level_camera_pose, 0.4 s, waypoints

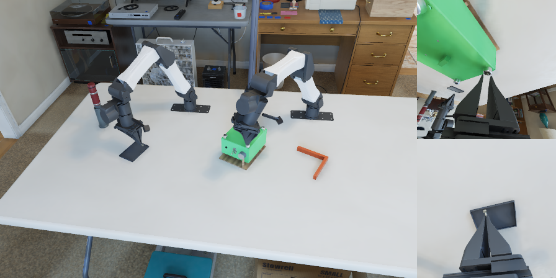R -344 924 1110, 4 100 -4, -56 -1 -83, 1. L 108 850 1006, -42 91 -4, 14 2 -99, 14. Camera 979, -3 64 77, 100 5 0
R414731527504600496444499417001 L527713501458591496514502401014

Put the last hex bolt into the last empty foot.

R434721526518597484458493410000 L528705505449586491514498401020
